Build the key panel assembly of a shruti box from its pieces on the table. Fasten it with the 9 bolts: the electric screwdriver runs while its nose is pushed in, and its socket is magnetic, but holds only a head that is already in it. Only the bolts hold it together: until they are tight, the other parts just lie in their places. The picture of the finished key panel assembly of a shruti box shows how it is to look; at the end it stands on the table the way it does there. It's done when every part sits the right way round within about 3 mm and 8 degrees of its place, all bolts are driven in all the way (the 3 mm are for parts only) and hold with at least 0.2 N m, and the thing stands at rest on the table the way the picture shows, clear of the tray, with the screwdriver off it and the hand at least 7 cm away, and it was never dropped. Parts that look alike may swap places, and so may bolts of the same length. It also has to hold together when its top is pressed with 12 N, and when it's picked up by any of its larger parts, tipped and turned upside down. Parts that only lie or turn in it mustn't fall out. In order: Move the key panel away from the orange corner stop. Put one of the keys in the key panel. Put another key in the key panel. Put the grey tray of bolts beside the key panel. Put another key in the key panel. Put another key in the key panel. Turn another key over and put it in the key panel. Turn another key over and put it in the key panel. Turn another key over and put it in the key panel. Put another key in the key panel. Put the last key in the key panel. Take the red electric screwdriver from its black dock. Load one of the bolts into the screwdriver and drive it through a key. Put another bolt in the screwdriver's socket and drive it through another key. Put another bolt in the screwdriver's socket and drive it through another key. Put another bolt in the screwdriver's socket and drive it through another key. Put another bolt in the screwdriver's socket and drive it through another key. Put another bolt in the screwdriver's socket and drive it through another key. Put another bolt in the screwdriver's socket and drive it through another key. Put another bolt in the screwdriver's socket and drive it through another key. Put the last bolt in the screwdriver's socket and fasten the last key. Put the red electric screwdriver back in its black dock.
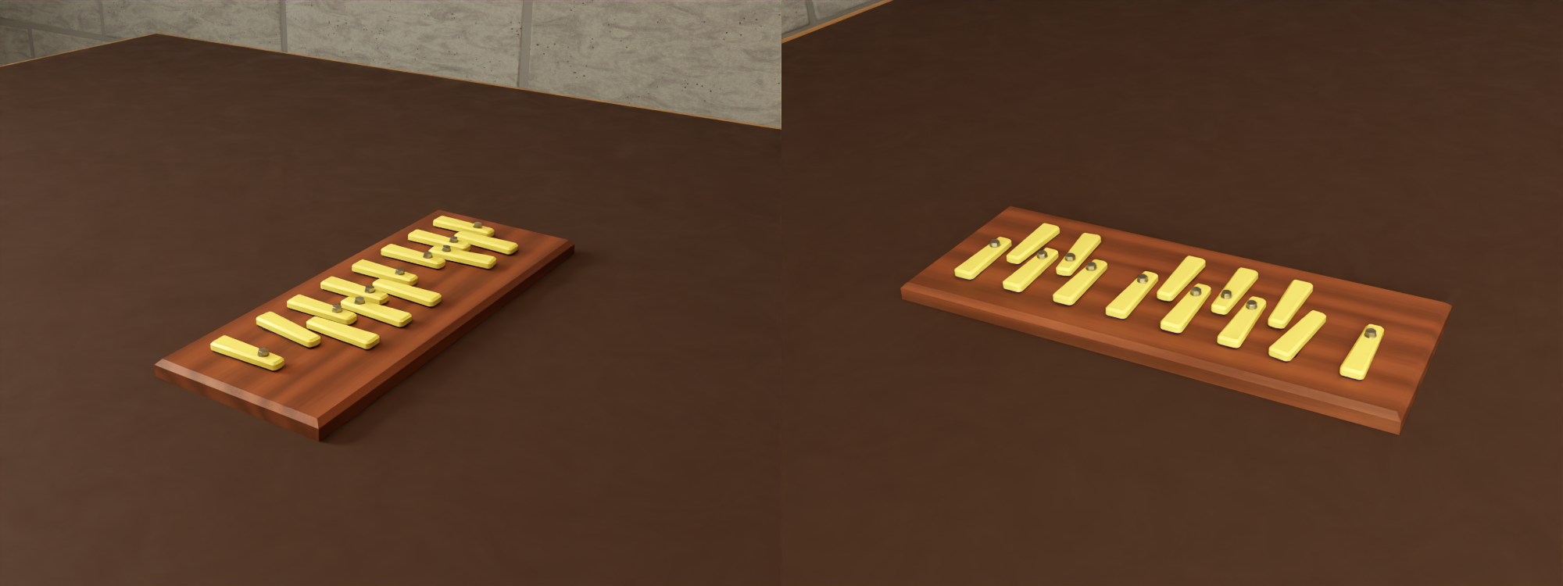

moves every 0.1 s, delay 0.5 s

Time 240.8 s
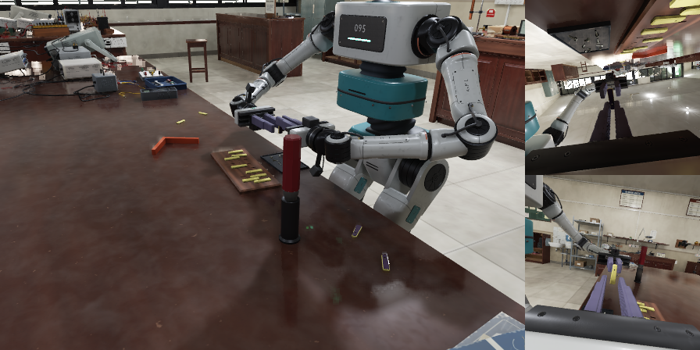C524 R513591542548500413413500452027e511573667 L514583540451499587413500451010e620573470

R500500500500500500473
R500500500
hold
hold
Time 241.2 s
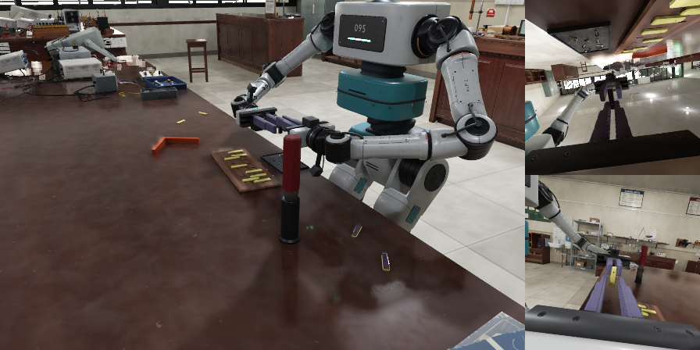C524 R515590539548500413413501452027e511573665 L514583540451499587413500451010e620573470

hold
hold
hold
hold
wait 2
